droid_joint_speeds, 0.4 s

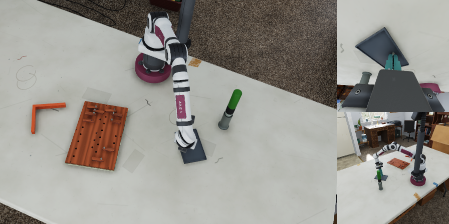R joints -34 64 66 -141 -85 -130, 328 283 18, -42 -1 -91, 2 -100 0, 2. Camera 1062 356 1255, -56 -13 -82, -37 92 11

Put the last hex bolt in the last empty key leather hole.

[0.00, -0.29, 0.52, 0.06, 0.41, 0.15, 1.00]
